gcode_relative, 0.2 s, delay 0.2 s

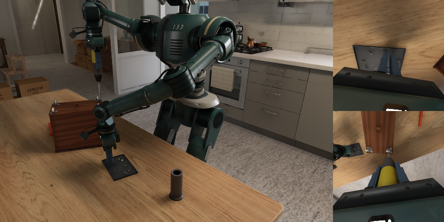R 373 -189 349, 0 0 -100, -18 -98 0, 37. L 485 59 30, -1 0 -100, -36 -93 0, 8. Base. Camera 886 822 577, -63 -68 -38, -74 68 1

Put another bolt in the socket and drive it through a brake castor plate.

T1 G91 G1 X-0.2 Y-0.2 Z0.7 A0.0 B0.0 C0.0 S0.9
T2 G91 G1 X0.0 Y0.0 Z0.0 A0.0 B0.0 C0.0 S8.9
